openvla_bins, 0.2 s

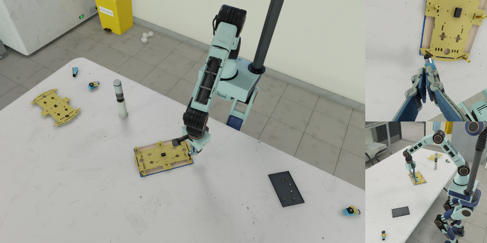R 55 119 1160, 4 46 89, -66 -66 37, 2. Base. Camera 1830, 3 -63 -77

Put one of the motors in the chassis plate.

98 113 131 142 137 158 0 128 128 128
